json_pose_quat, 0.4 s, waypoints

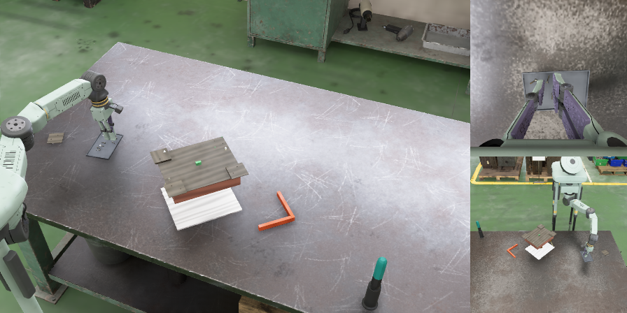R 882 115 51, -3 -13 -99, -99 -12 4, 15. Base. Camera -396 -983 1448, 66 29 -69, 39 -92 -1
{"arm": {"position": [0.882, 0.115, 0.051], "rotation": [0.056, 0.746, -0.662, 0.032], "gripper": 0.015}, "base": [0.000, 0.000, 0.000]}

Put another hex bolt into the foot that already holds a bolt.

{"arm": {"position": [0.882, 0.117, 0.050], "rotation": [0.055, 0.893, -0.447, 0.015], "gripper": 0.012}}
